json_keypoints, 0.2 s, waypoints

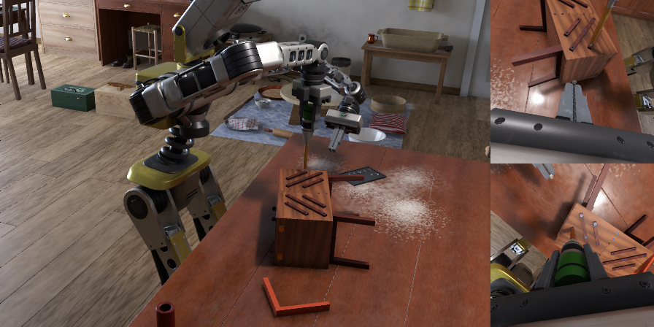R 371 95 309, 0 0 -100, 94 -35 0, 37. L 400 233 191, 0 -75 -66, -100 0 1, 2. Base. Camera 987 -1352 885, -45 79 -41, 86 50 2
{"right": {"points": [371.0, 96.0, 428.9, 344.1, 105.3, 308.9, 397.2, 85.6, 308.9]}, "left": {"points": [400.8, 323.3, 270.1, 389.7, 232.7, 191.4, 411.2, 232.8, 191.3]}, "base": [0.0, 0.0, 0.000]}

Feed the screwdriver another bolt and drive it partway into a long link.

{"right": {"points": [371.0, 96.0, 433.9, 361.2, 98.9, 313.9, 380.0, 92.0, 313.9]}, "left": {"points": [400.6, 323.3, 270.1, 390.3, 232.8, 191.3, 410.3, 232.8, 191.2]}}
